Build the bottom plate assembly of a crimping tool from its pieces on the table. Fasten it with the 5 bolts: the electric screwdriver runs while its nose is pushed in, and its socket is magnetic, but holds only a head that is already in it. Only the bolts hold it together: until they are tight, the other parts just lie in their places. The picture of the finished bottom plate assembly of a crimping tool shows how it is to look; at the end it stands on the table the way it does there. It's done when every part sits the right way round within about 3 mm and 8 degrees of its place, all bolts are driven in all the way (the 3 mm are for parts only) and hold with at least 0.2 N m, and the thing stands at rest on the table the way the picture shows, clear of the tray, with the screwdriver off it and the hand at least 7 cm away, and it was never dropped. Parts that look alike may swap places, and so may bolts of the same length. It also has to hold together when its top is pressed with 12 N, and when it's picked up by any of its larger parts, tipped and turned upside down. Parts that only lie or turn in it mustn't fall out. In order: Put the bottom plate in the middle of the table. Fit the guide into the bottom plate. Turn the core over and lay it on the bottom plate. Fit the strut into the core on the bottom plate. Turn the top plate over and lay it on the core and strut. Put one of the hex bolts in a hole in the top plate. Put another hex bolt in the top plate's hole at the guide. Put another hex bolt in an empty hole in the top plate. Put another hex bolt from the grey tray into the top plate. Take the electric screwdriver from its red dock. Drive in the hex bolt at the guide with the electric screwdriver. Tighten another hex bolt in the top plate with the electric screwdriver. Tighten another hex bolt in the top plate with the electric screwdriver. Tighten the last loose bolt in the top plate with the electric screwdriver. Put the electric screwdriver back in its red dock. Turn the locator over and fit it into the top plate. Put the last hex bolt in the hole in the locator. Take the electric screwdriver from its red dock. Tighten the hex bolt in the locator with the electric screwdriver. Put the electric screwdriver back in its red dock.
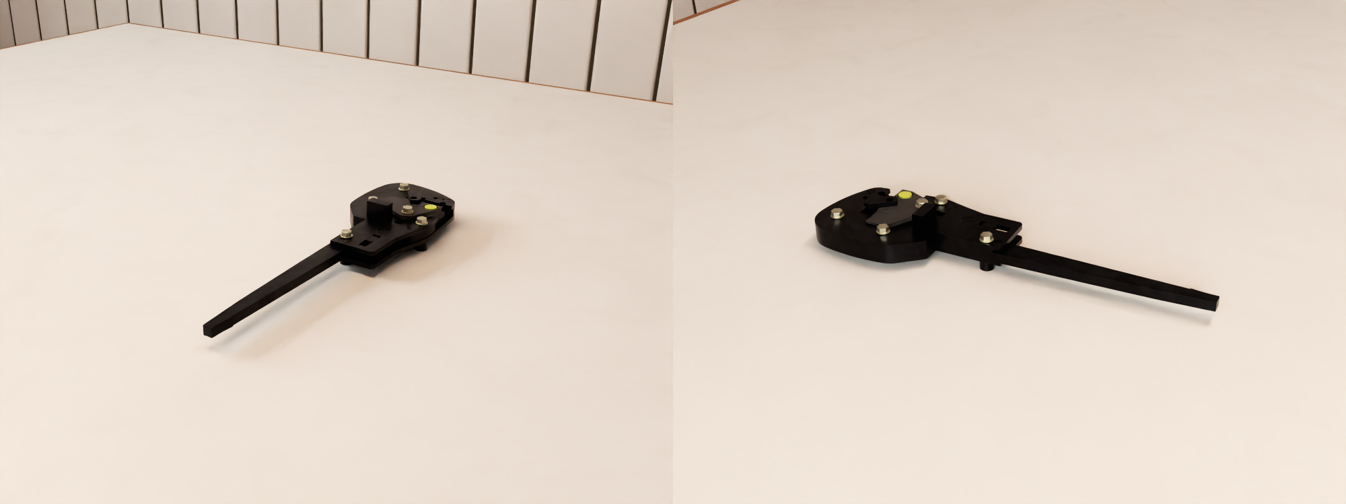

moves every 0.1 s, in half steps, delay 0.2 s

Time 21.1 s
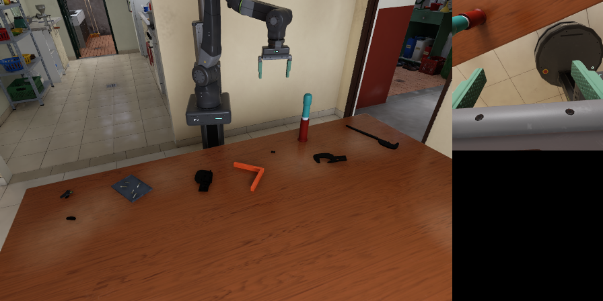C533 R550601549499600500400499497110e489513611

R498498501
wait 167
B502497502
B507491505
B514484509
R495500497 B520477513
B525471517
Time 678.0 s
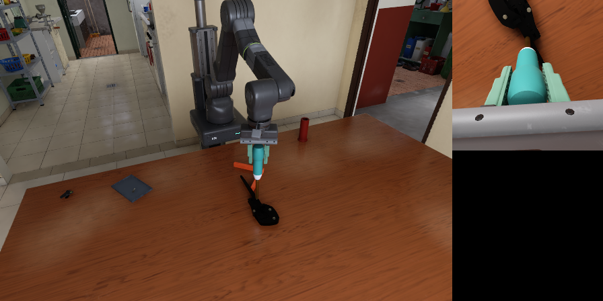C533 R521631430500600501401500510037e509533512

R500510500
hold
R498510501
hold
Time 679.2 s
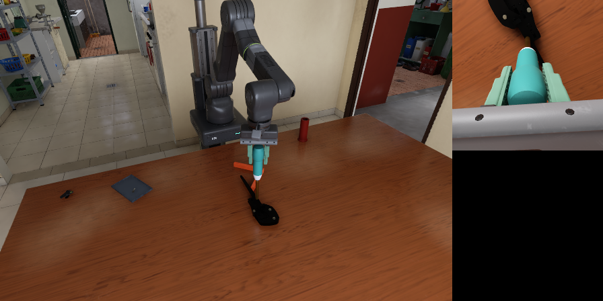C533 R522632430500600501401500510037e509533512

hold
hold
hold
hold
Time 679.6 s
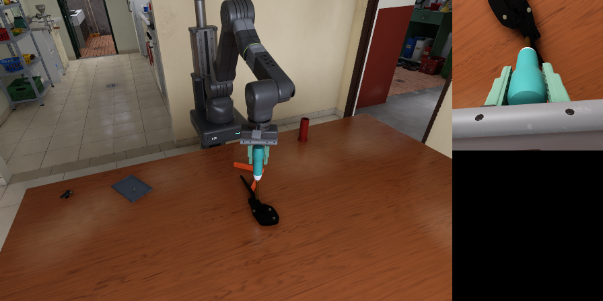C533 R522632430500600501401500510037e509533512

hold
R500512500
hold
hold
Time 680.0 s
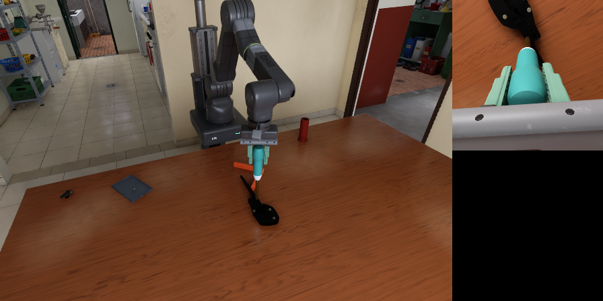C533 R522632430500600501400500510037e509533512

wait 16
R499510502498496499500
R499508502498492499500
R499490502499488498500
R501462502500482500500
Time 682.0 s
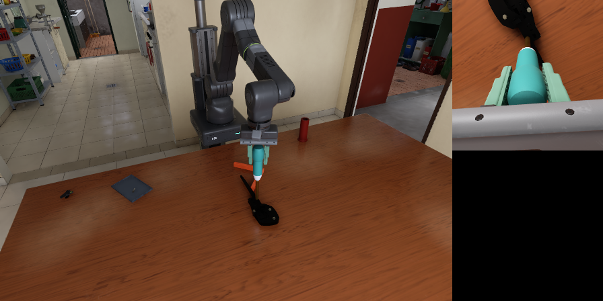C533 R521632430500600501400500509037e509533512

R501460502498486501500
R499474504
hold
hold
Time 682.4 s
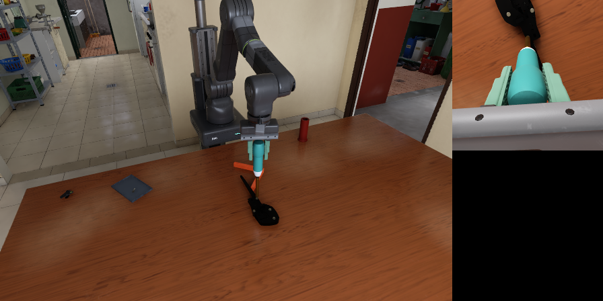C533 R522627430500600501400500499037e509531515

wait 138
R499498502500502500500
R499502502500506500500
R499506502500512500500
R501508502500514500500
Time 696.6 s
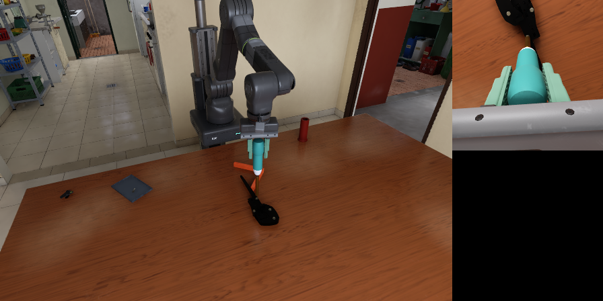C533 R521626431500600500400500499037e508531515

R501508502500512500500
R501504502500508500500
R499500502500504500500
hold
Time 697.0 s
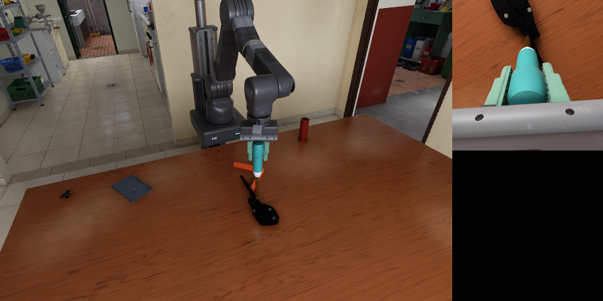C533 R521629431500600501400500508037e509532514

hold
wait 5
R500500500
R500506500
R499510502
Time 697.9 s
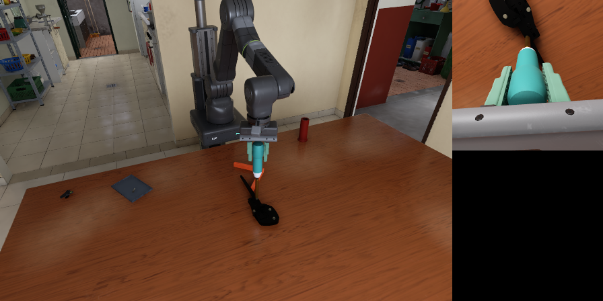C533 R521629431500600501401500510037e509532514

R499510502
R499512502
R501510502
R501508502
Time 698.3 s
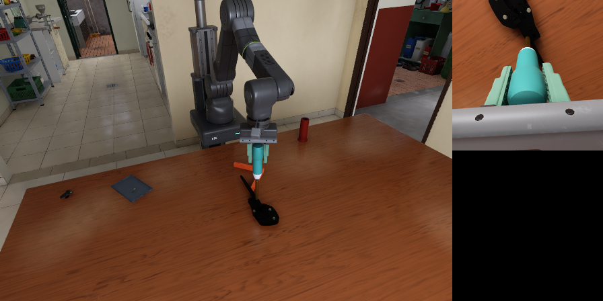C533 R521631431500600501401500510037e509532513

R499508502
R499508502
R499510502
hold
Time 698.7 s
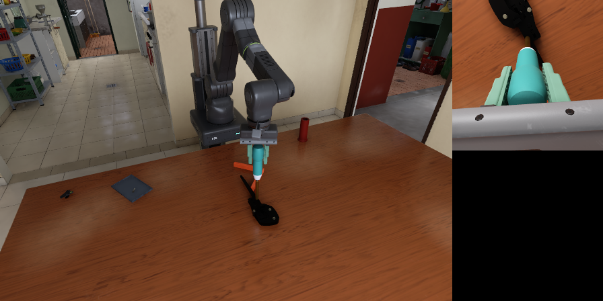C533 R521632431500600501400500509037e509533513

R499510502
hold
hold
R500512500
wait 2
R499512502
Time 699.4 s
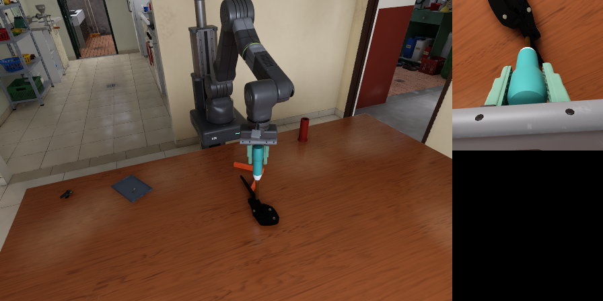C533 R521632431500600501400500510037e509533513

hold
hold
hold
hold
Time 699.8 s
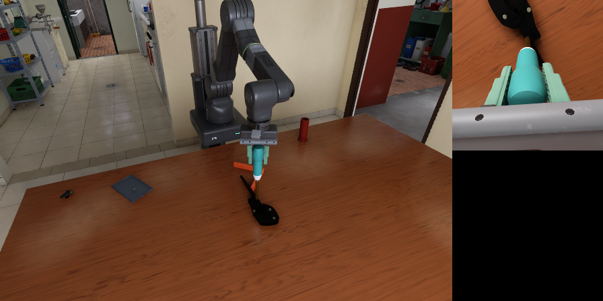C533 R521632431500600501400500510037e509533513

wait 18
R499512502500498500500
R499510502500494500500
R501496502500490500500
R501470502500484500500
R499458504498484501500
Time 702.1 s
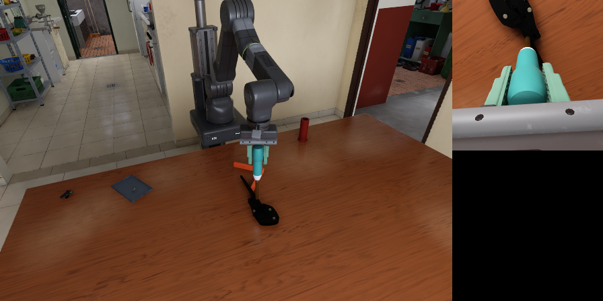C533 R521632430500600501400500507037e509533513

R499468504
R499488502500498500500
hold
hold
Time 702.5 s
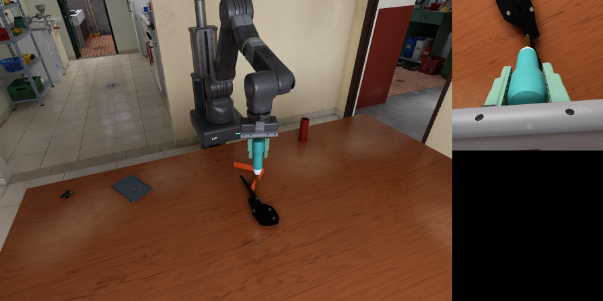C533 R521626431500600500400500498037e508531515

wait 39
R501496502
R505496496500502500500
R513496486500504500500
R523494471500508500500
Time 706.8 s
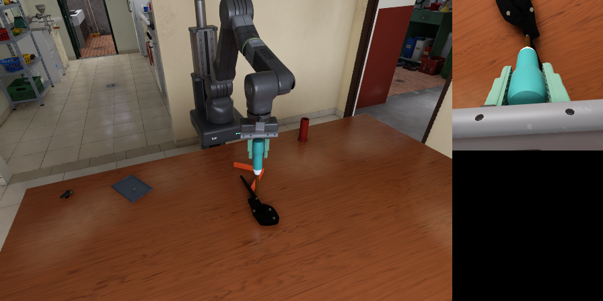C533 R521626430500600501400500498037e508531515

R530494460500510500500
R534492453499512498500
R534492451498512499500
R524502466498508501500
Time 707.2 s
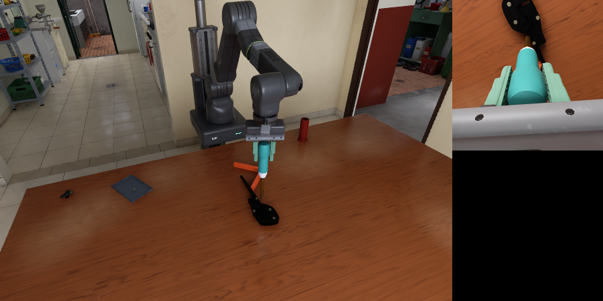C533 R525626425500600501400500503037e511535510

R511514487500504500500
R503518497
R500514500
R499506502
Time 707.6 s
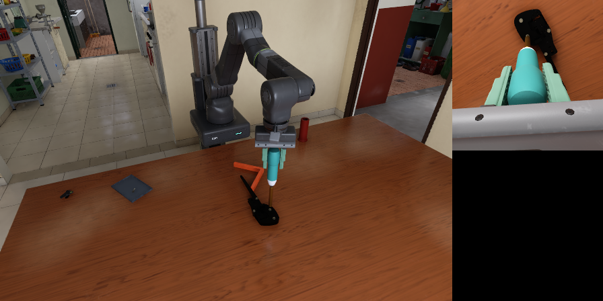C533 R531627416500600501401500510037e515542504

hold
hold
hold
hold
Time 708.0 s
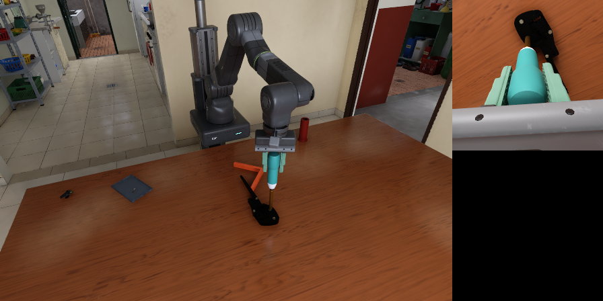C533 R531629416500600501401500510037e515543503

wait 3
R499500502
R499506502
R501508502
R500510500
R500512500
R499512502
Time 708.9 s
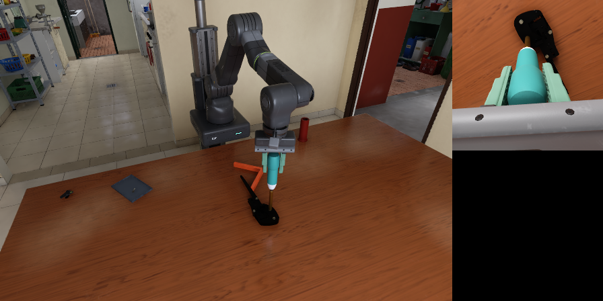C533 R531630416500600501401500510037e515543503

hold
R501510502
R500512500
R501510502
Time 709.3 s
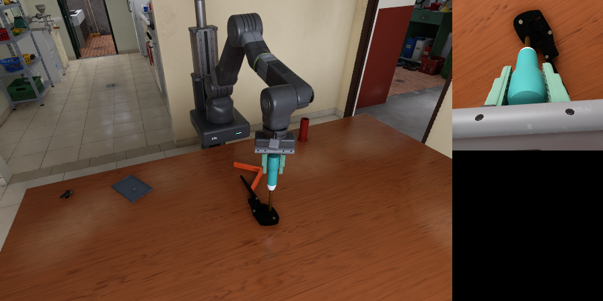C533 R531631416500600501401500510037e515543503

R501510502
hold
R501512502
R501514502
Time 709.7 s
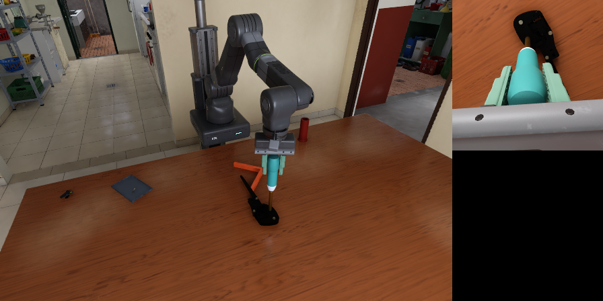C533 R531632416500600501401500510037e515543503

hold
hold
hold
hold
hold
R501512502
hold
R501514502
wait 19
R501512502500494500500
R499504502500490500500
R501480504499486498500
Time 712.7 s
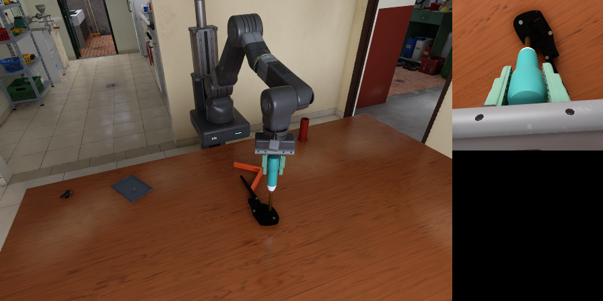C533 R531632416500600501400500510037e515544502

R501458504499482498500
R501464504
hold
hold
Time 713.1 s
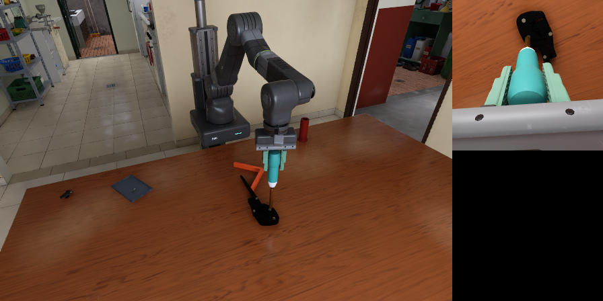C533 R532627416501600501400501499037e515542504

hold
R501496502
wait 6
R499488502
R499478502
R507470519
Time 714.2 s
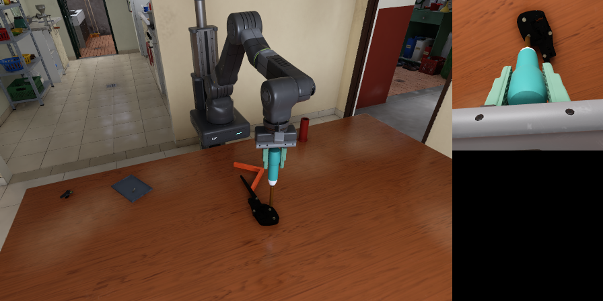C533 R532626416501600501400501499037e515542504

R519468545
R530470569
R537478581500502500500
R541484588500504500500
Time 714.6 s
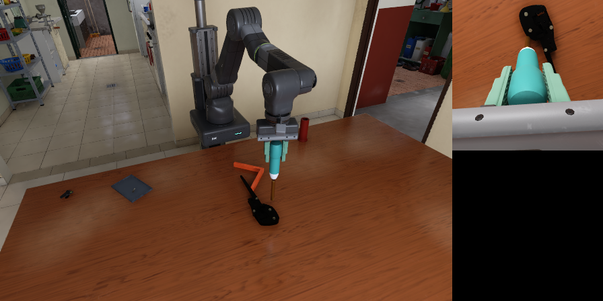C533 R534621421501600501400501499037e515538509

R543484592500504500500
R543482592
R543482592502502499500
R541482592502504499500
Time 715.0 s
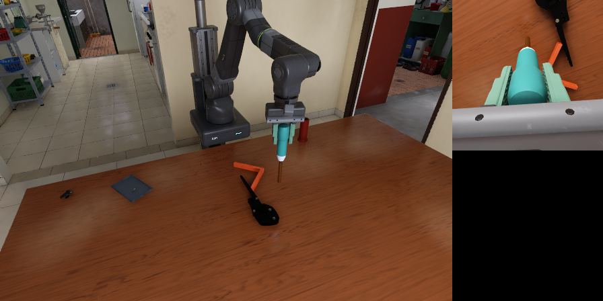C533 R543617440500600500400500501037e515528523

R539482593
R539482593500502500500
R541480592500504500500
R541480592
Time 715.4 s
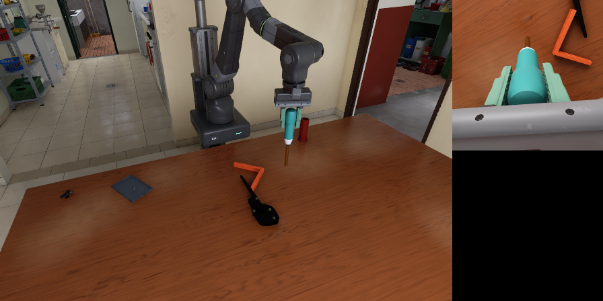C533 R552614460500600500400500503037e515520538

R541480592502502499500
R540482591502502499500
R540482589500504500500
R540482591
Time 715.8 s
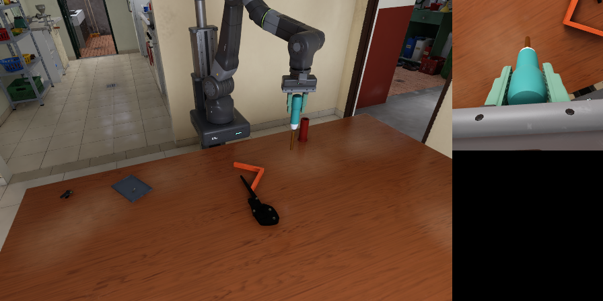C533 R561610480500600500400500505037e513516551

R541484592501502498500
R541486592501502498500
R543484592502504499500
R542484590
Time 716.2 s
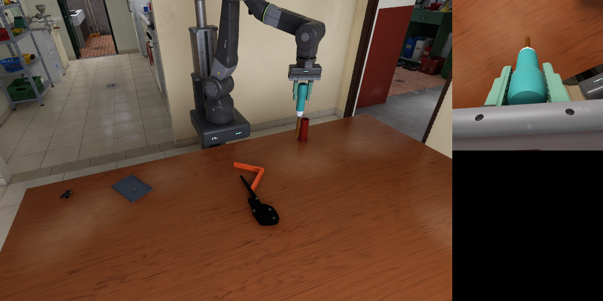C533 R571607500500600500400500507037e510513561

R541486586500502500500
R537488579
R531490572502502499500
R529494565
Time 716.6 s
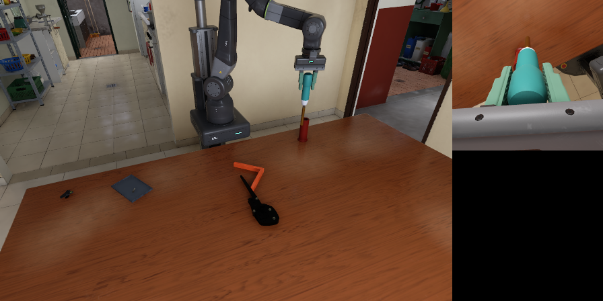C533 R580605520500600500400500510037e508512567

R529496558
R522508542
R508524521
R500534506
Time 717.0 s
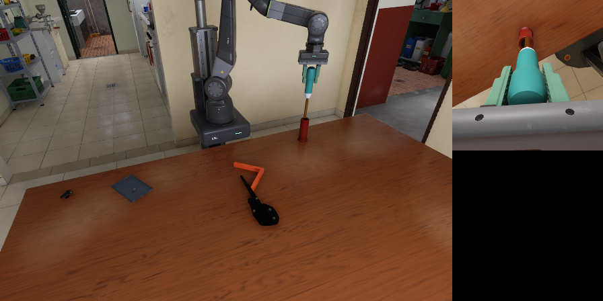C533 R587604535499600500401499510037e508512571

R498538501
R498548499
R499560498
R498566501
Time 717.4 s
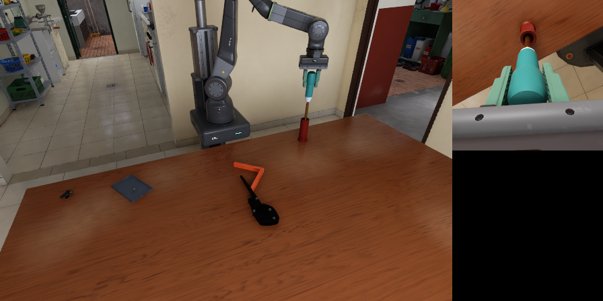C533 R589611538500600500401500510037e512513571

R496566501
R496554501
R496536501
R498522501
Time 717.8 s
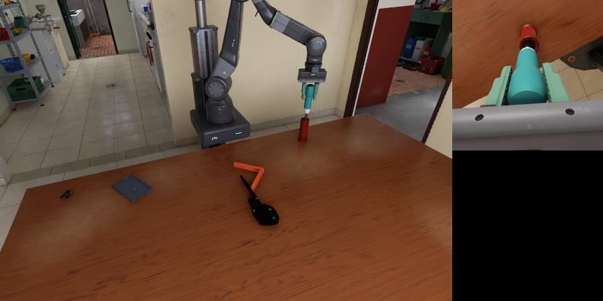C533 R589626538500600500401500510037e519515569

R498514501
R498512501
R498510501499500498500
R500506500
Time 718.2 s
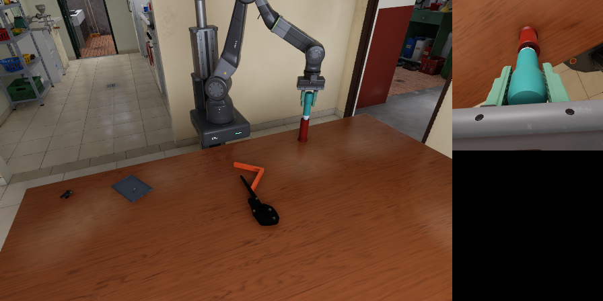C533 R589633538499600500401499510037e523516568

R502504499499500498521
hold
R502500501
hold
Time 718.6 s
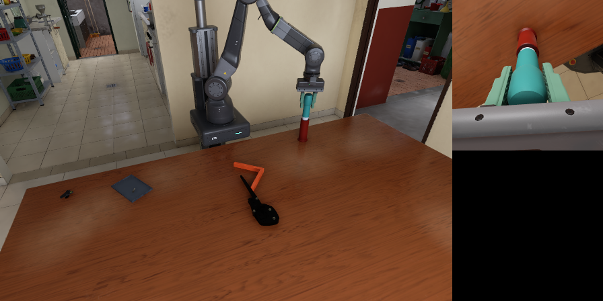C533 R588635538499600500401499511037e525517568

hold
hold
hold
hold
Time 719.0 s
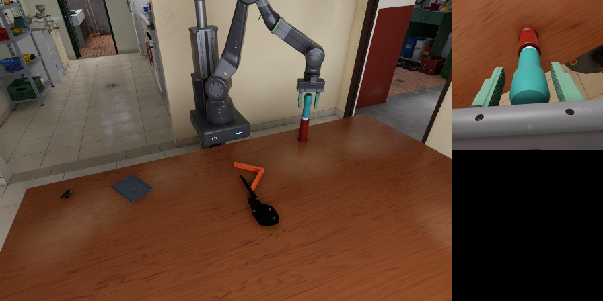C533 R589635538500600500401500510058e525517568

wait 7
R498494499
R498484499
R496468499
R496444501
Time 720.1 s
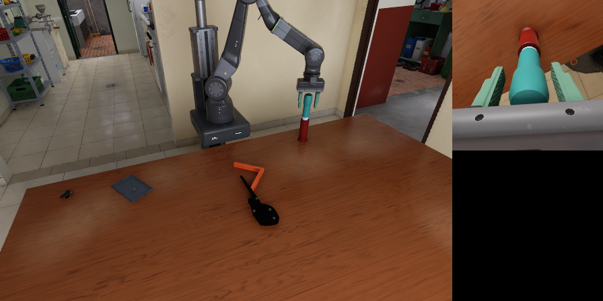C533 R589635538500600500401500510058e524517568

R498426499
R498422499
R498432499
R500452500
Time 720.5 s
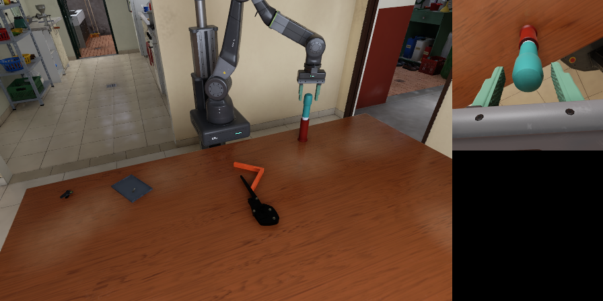C533 R589623538500600500401500510058e517514570

R500472500
R500488500
hold
hold
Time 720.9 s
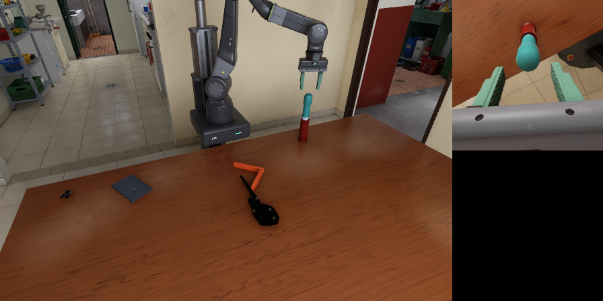C533 R589612538500600500401500510058e512513571

hold
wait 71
B500497500
B500487500
B500473500
